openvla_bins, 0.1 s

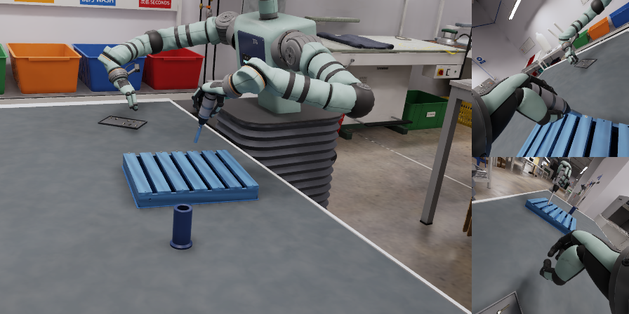R -339 -154 1744, 22 92 32, 36 23 -91, 2, tips 15 29 90, 16 49 92, 5 37 63. L -84 -131 1444, -31 73 61, 85 50 -16, 26, tips 11 -18 104, 20 -56 105, 5 -57 106. Base. Camera 567, 9 -93 -35

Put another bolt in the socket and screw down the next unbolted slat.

121 128 137 128 115 131 5 128 128 128 128 128 128 128 128 128 128 128 128 128 128 128 34 128 128 128 128 128 128 128 128 128 128 128 128
